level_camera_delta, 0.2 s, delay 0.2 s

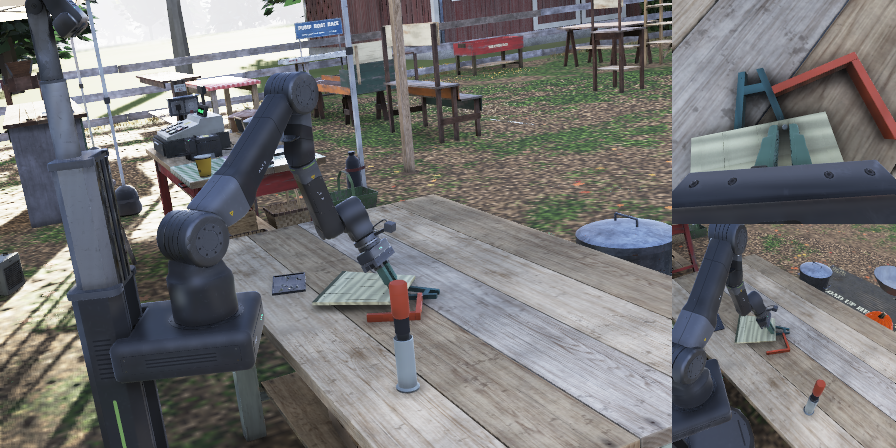R 74 703 1831, 42 88 -22, -46 0 -89, 13. Base. Camera 740, -3 27 96, 99 11 0

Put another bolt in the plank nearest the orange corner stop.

R495485503501497502500 B500500500
